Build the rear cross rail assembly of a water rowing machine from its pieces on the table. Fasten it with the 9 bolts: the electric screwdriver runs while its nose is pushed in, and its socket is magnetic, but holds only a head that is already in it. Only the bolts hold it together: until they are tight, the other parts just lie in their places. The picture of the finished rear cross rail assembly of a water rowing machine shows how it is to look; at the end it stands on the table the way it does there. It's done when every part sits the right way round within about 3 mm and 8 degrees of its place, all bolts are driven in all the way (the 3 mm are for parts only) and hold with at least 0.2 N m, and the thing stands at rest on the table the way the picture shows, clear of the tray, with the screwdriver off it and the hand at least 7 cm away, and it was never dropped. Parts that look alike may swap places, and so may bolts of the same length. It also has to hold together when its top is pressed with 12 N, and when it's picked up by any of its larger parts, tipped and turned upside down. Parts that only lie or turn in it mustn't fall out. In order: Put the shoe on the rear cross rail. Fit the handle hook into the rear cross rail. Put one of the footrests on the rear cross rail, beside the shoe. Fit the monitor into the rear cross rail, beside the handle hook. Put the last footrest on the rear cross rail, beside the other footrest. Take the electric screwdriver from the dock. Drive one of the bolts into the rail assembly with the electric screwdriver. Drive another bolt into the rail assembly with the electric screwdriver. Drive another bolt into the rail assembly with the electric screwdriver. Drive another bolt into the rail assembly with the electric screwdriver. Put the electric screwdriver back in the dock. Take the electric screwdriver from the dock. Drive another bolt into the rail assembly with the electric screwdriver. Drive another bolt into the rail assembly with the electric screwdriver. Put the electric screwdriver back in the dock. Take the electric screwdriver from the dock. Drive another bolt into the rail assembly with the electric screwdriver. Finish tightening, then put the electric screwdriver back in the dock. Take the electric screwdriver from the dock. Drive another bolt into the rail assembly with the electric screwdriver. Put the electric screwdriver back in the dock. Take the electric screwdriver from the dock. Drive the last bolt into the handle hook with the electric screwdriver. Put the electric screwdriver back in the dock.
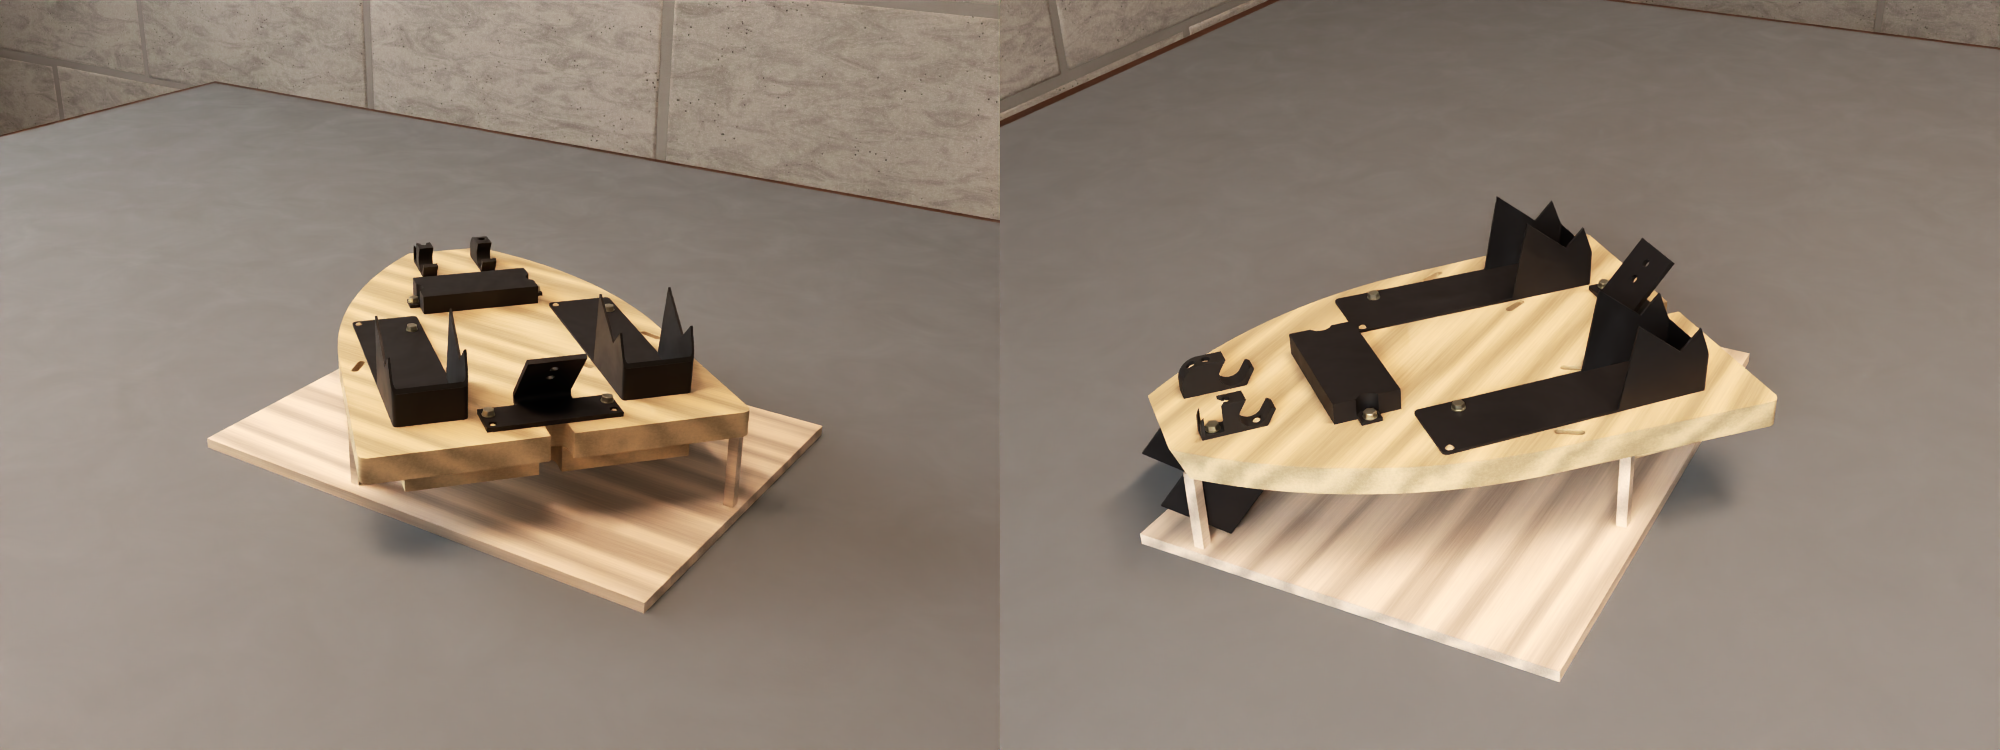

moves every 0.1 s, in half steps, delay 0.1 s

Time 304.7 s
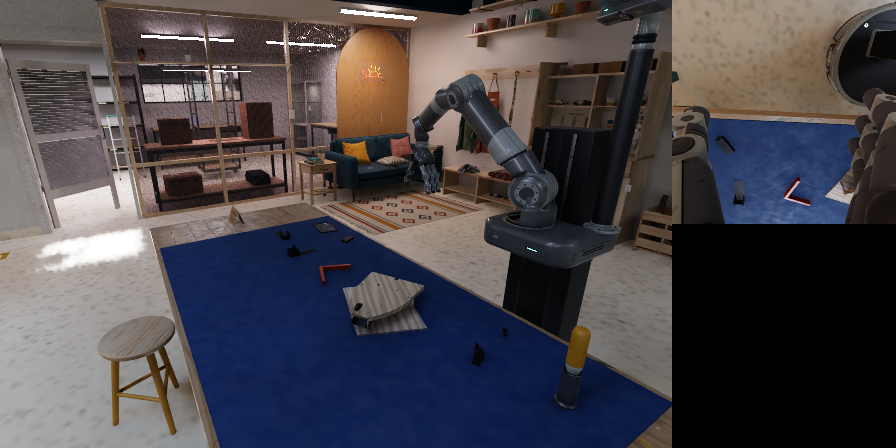C521 R592608670500600500551500414152t500408676i530590678m500590678r470590678e607507577

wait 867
R500494500
R500482500e500484500
R500470500e500468500
R500460500e498456501
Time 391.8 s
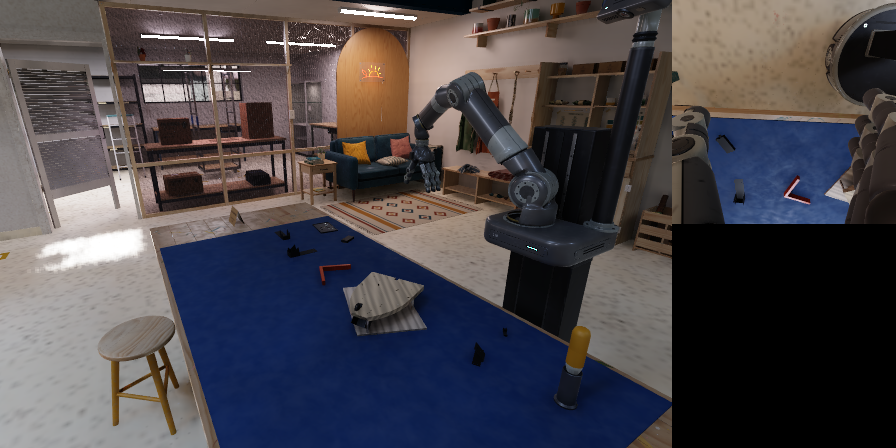C521 R592604670500600500551500414152t500408676i530590678m500590678r470590678e607504577

R502454499e498450501
R500444500e500442500
R500436500e498434501
R500432500e495424504
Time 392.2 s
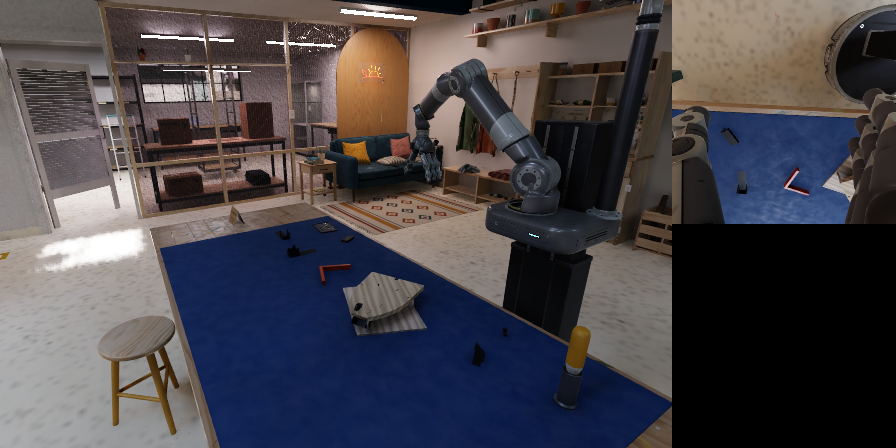C521 R592591670500600500551500414152t500408676i530590678m500590678r470590678e608493577

R500432500e493418504
R500434500e488412507
R500438500e485408510
R500446500e482408512
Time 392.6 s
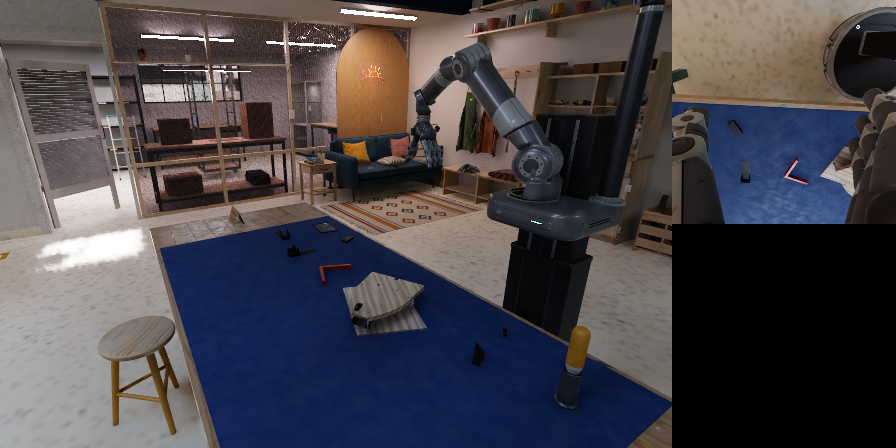C521 R592578670500600501551501414152t500408676i530590678m500590678r470590678e609484576

R500454500e480412514
R500462500e479418515
R500474500e479430515
R498486501e480446514
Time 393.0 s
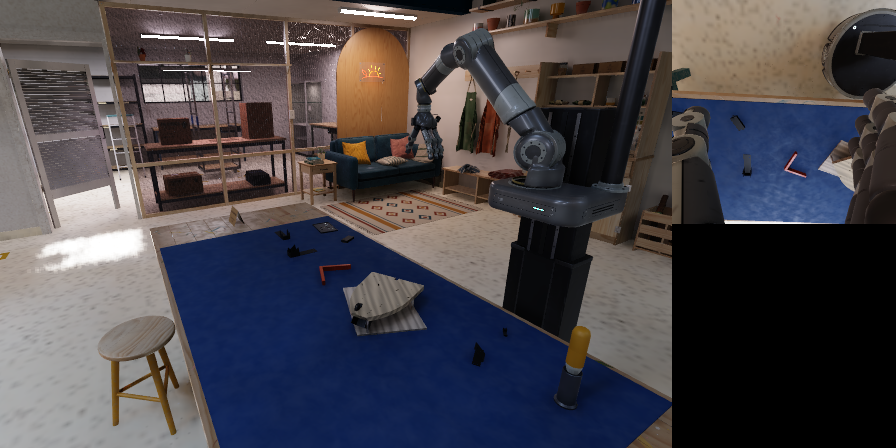C521 R592568670500600501551500414152t500408676i530590678m500590678r470590678e609472576

Re483462511
R500500500
hold
hold
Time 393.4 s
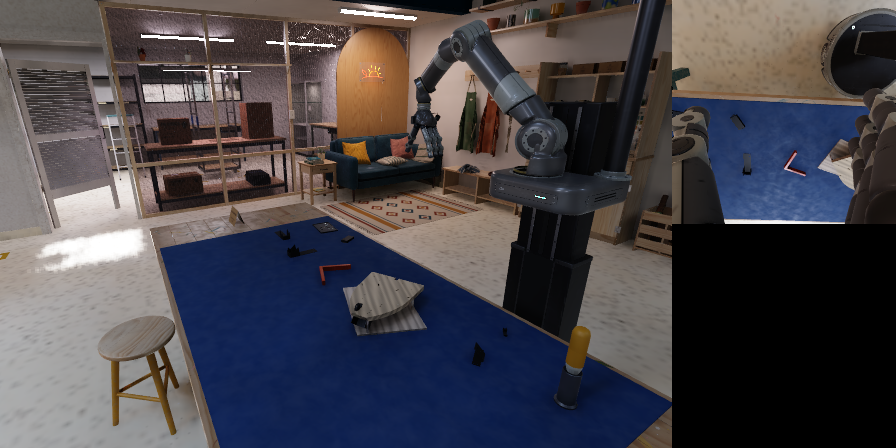C521 R592568670501600500551500414152t500408676i530590678m500590678r470590678e607467577

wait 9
R500500500
hold
hold
B500500503
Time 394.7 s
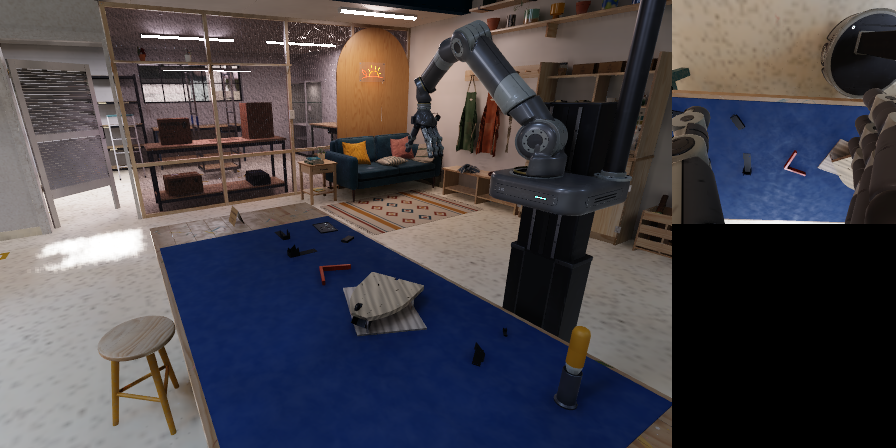C521 R592567670500600500551500414152t500408676i530590678m500590678r470590678e607468577

R493500495500498500500 B500500510
R479500487500496500500 B500500522
R464498478500492500500 B500500533
R459498472500490500500 B500500544
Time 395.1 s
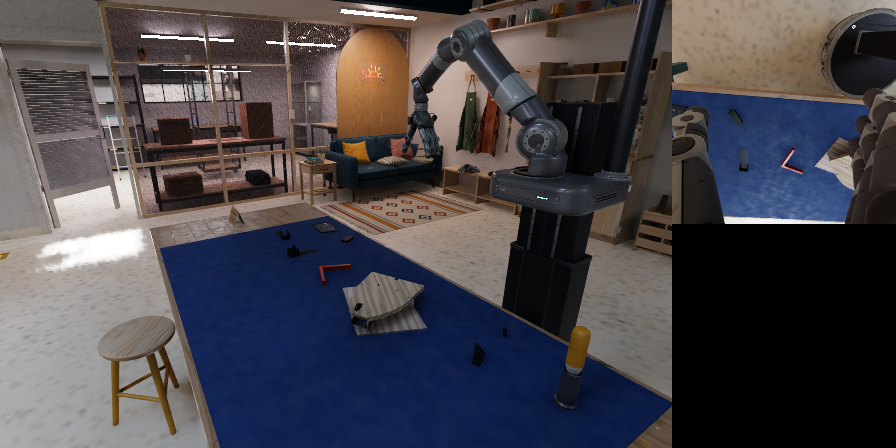C521 R583568664500600500557500418152t500408676i530590678m500590678r470590678e604467572

R461500472500492500500 B500500553
R466500471502492499500 B500500560
R471498475502492499500 B500500566
R475498476500494500500 B500500572
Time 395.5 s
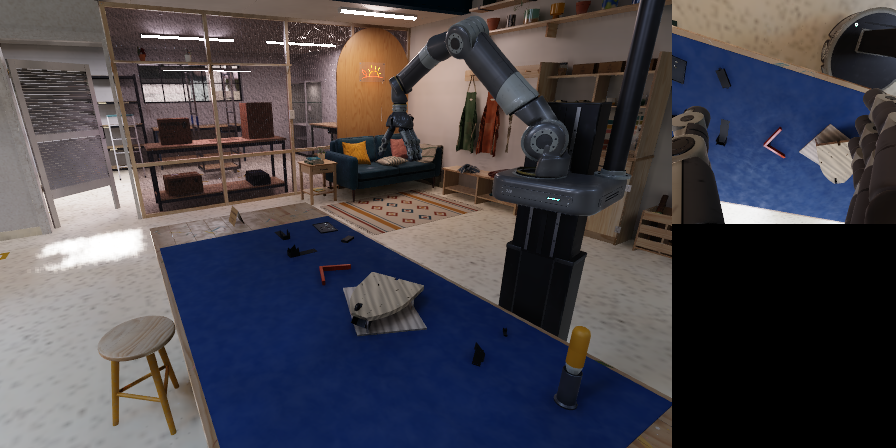C521 R559568645500600500573500431152t500408676i530590678m500590678r470590678e599467560

R482498478500494500500 B500500575
R489500483 B500500576
R494500489 B500500576
B500500574
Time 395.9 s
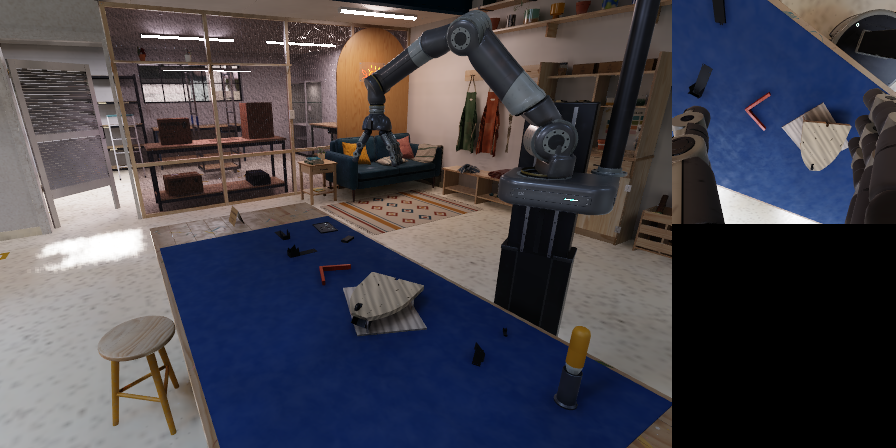C521 R531567609501600501590500456152t500408676i530590678m500590678r470590678e595466538

R503500503 B500500570
R506500511 B500500564
R508500519498504501500 B500500557
R509498526498506501500 B500500549
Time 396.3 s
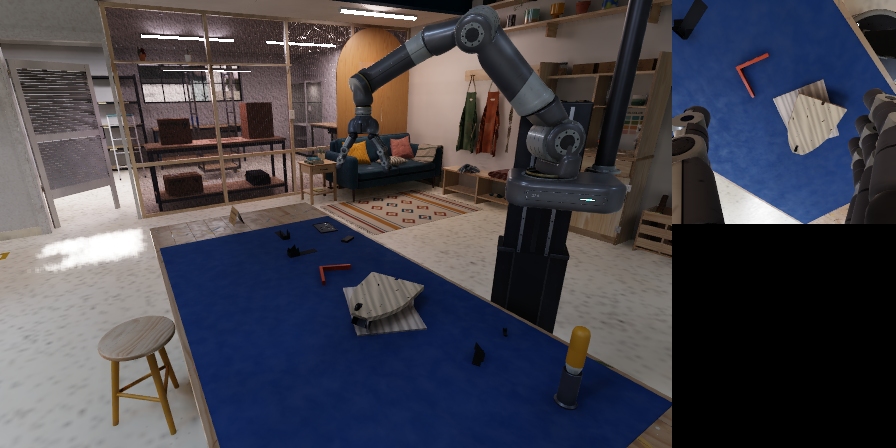C521 R520568580500600501597500476152t500408676i530590678m500590678r470590678e596466525

R510498534500506500500 B500500540
R510500541500508500500 B500500529
R511500545500508500500 B500500518
R512500549500508500500e498502525
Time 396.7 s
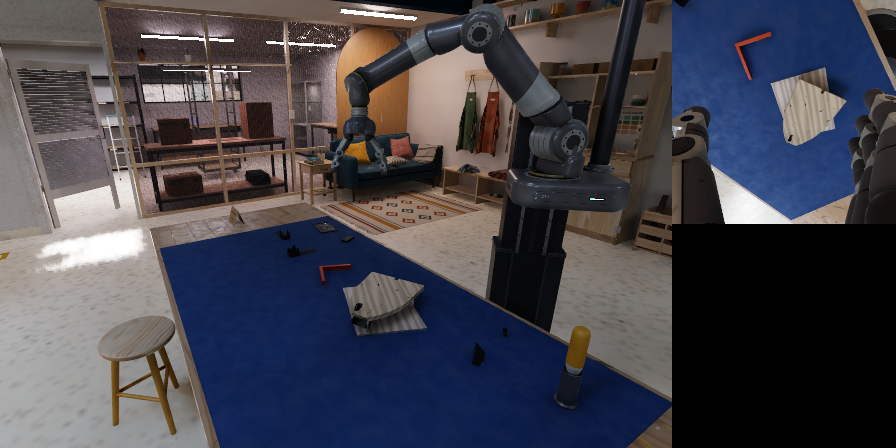C521 R518567572500600501598500481152t500408676i530590678m500590678r470590678e596467521

R513500547500510500500 B495500501
R512500537500508500500 B487500499
R508500522 B478500500
R504500515498502501500 B469500500
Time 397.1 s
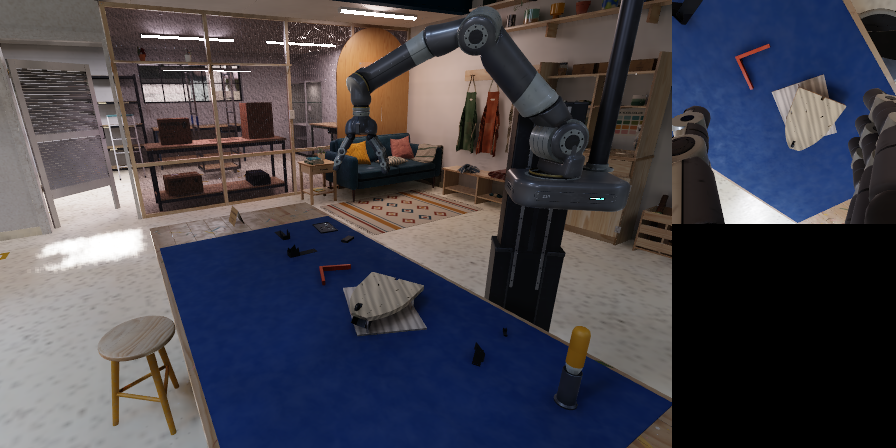C521 R521567583500600501597500476152t500408676i530590678m500590678r470590678e597468530

R502500506 B461500500
B454500500
B447500500
B442500500
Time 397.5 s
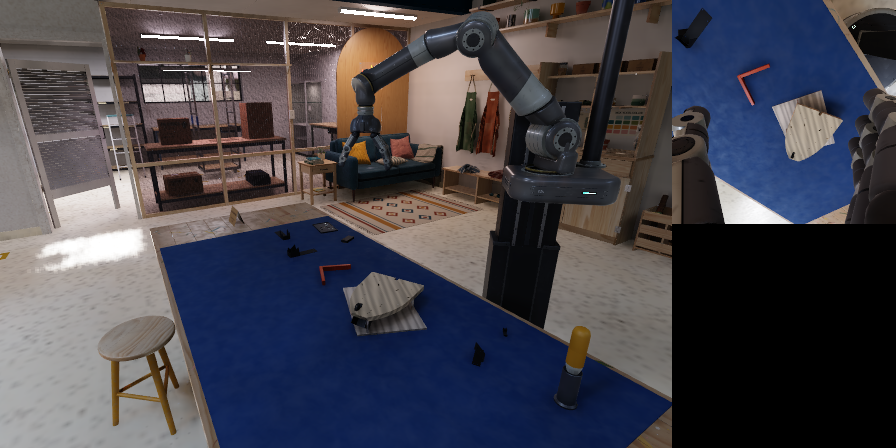C521 R525568602500600500597500475152t500408676i530590678m500590678r470590678e603468550

B438500500
B434500500
B433500500
B433500500
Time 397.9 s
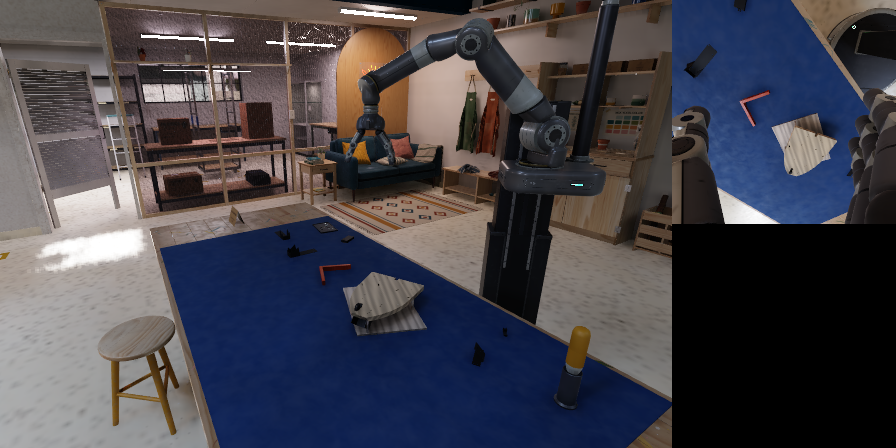C521 R533568629500600500597500475152t500408676i530590678m500590678r470590678e610468578

B433500500
B436500501
B439500501
B444500500
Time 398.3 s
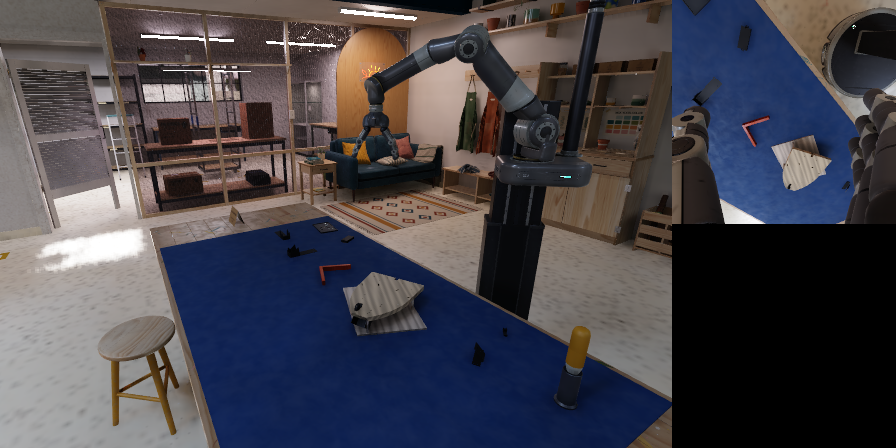C521 R540568658500600500597500475152t500408676i530590678m500590678r470590678e617468606

B449500500
B456500500
B464500500
B472500500
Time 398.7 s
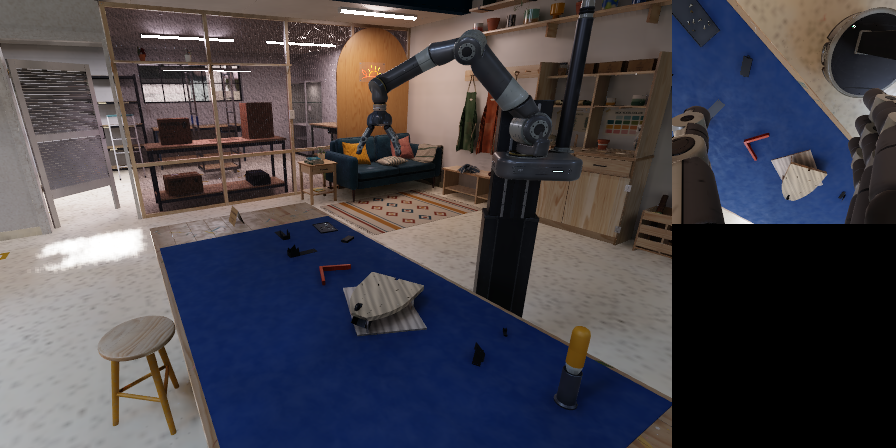C521 R545568679500600500597500475152t500408676i530590678m500590678r470590678e622468625

B481500500
B490500500
R500498500 B498500497
R502498506502502499500 B505500490
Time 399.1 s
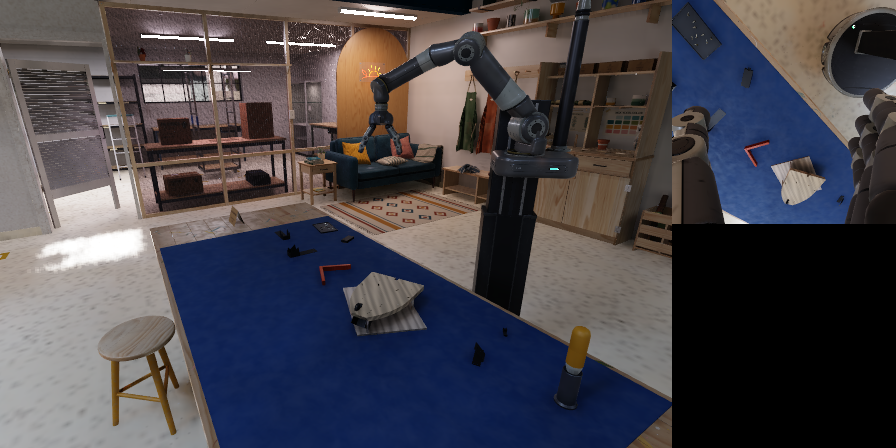C521 R547567686500600500597500475152t500408676i530590678m500590678r470590678e623468630

R507500521502504499500 B511500478
R512500537500508500500 B516500467
R519500544500510500500 B520499456
R520500543500508500500 B525499447
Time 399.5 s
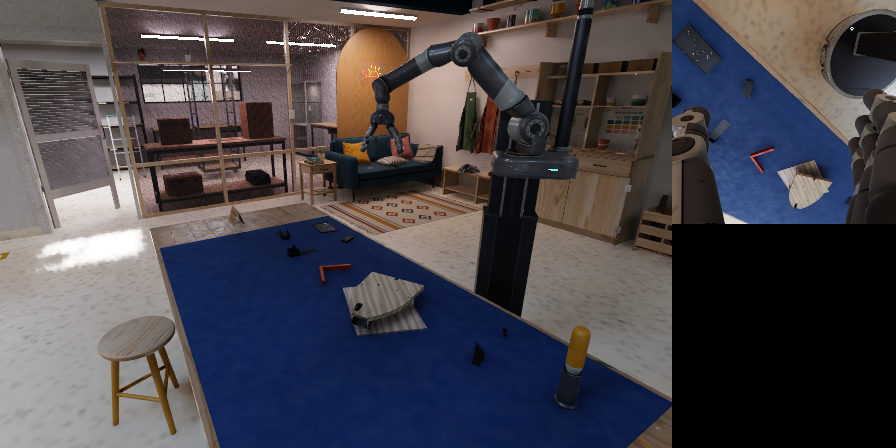C521 R551567695501600501594500466152t500408676i530590678m500590678r470590678e621468632

R522500539500508500500 B529499440
R520500530500508500500 B531498434
R520500527501508502500 B533498427
R520500525 B535498426
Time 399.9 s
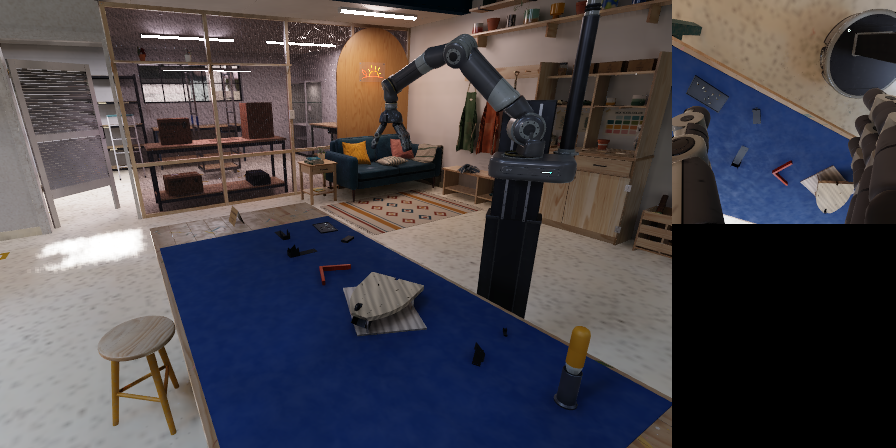C521 R567567718501600500581500441152t500408676i530590678m500590678r470590678e616469639

R514500514500504500500 B536497424
R508500506 B536497423
R503500503 B535498427
R495500497500498500500 B533498432
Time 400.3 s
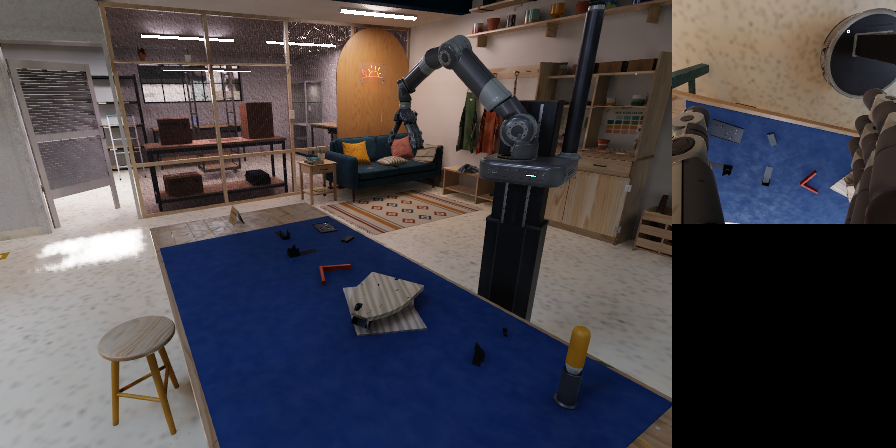C521 R586567733501600500563500422152t500408676i530590678m500590678r470590678e612469643

R488500492 B530498435
R484500490500496500500 B527498442
R475500489500494500500 B523499452
R467500486500494500500 B519499462
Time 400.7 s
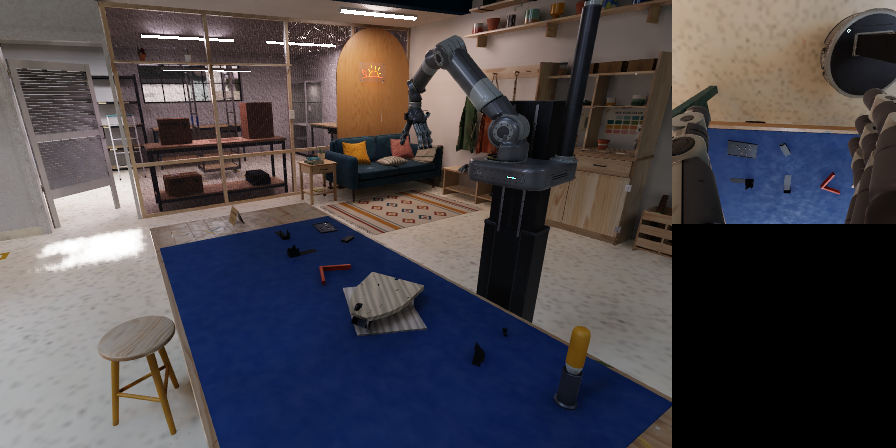C521 R597567738501600500550500413152t500408676i530590678m500590678r470590678e609469644

R462500482500492500500e495494488 B514499471
R462500482500492500500 B508499482
R462498482500492500500 B503499493
R461498481500490500500
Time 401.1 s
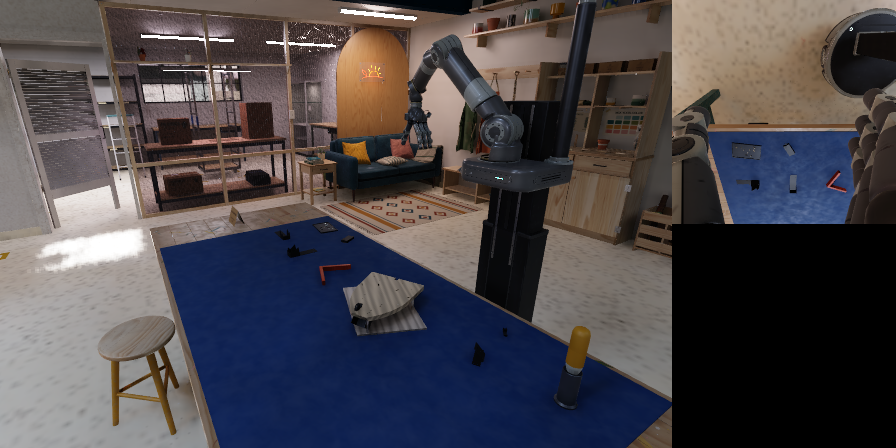C521 R595568737501600500547500412152t500408676i530590678m500590678r470590678e605468643

R465498482500492500500
R480500488
R493500495
hold
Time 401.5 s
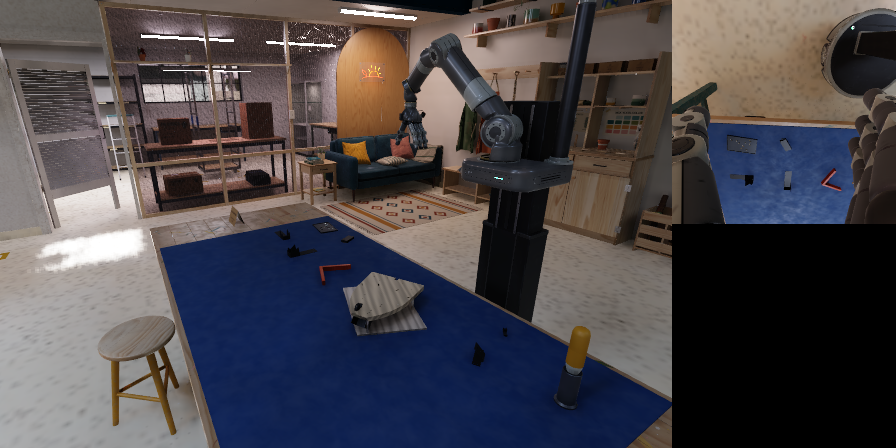C521 R589567734501600500551500414152t500408676i530590678m500590678r470590678e604468641

R500500500
hold
R500500500500498500500
R500500500
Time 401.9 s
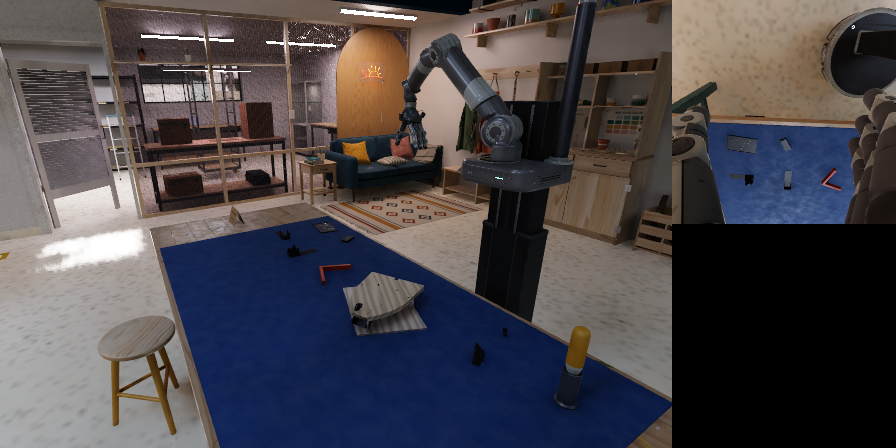C521 R589567734501600500552500414152t500408676i530590678m500590678r470590678e604468641

R500500500500500500500 B500500500
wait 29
Ri500506497r500506497
Ri500517492r500517492
Ri500522488r500522488
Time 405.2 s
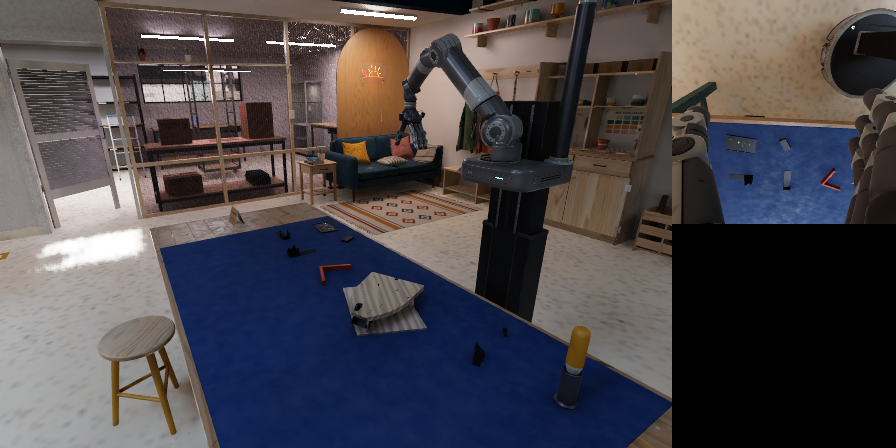C521 R589568734501600500552500414152t500408676i530593677m500590678r470593677e604468641

Ri500522487r500522487
Ri500518488r500518488
Ri500514489r500514489
hold
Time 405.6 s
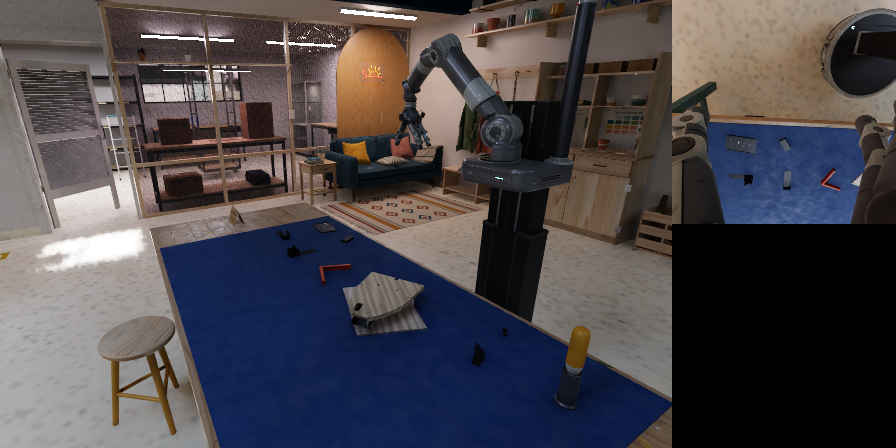C521 R589567734501600500552500414152t500407676i530620661m500590678r470620661e604468641

hold
Ri500504496r500504496
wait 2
Ri500505496r500505496
hold
Ri500503497r500503497
hold
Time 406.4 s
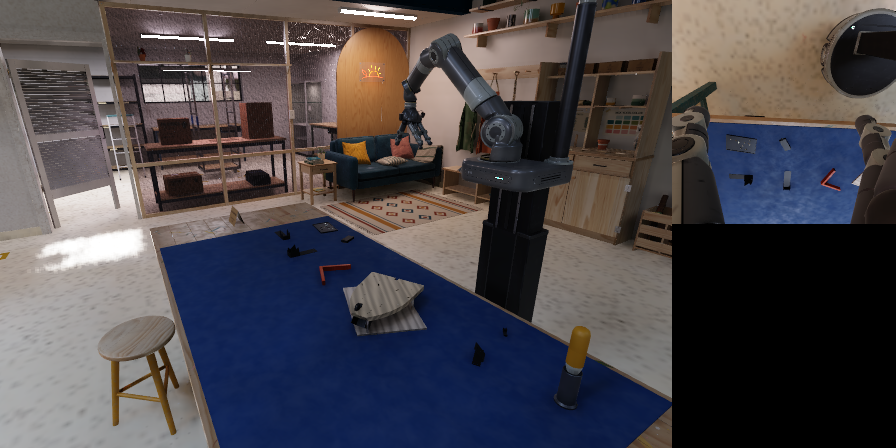C521 R589568734501600500552500414152t500407676i530624657m500590678r470624657e604468641

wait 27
R499498498
R490496498500498503500
R475494495499496508500
R454490491499490514500
